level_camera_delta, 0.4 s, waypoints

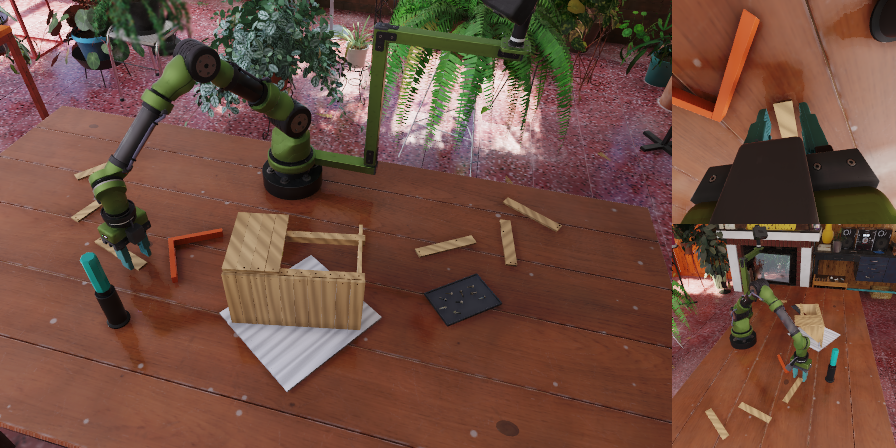R -449 856 760, 0 100 -1, -55 0 -84, 41. Camera 887, 2 70 72, 100 -2 0

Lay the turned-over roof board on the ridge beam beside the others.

R439473539500500500503
